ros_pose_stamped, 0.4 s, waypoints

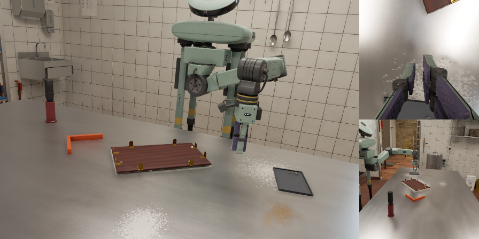R 680 267 89, 0 -1 -100, -96 -27 0, 11. Base. Camera 1493 331 403, -91 -30 -29, -34 94 8
pose: {position: {x: 0.6799, y: 0.2671, z: 0.0895}, orientation: {x: 0.797, y: -0.605, z: 0.002, w: 0.003}}
gripper: {position: 0.0110}
base: {forward: 0.0000, left: 0.0000, turn_left: 0.000}

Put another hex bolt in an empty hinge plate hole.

pose: {position: {x: 0.6511, y: 0.3364, z: 0.0880}, orientation: {x: 0.911, y: -0.411, z: 0.002, w: 0.002}}
base: {forward: -0.0001, left: 0.0001, turn_left: 0.000}
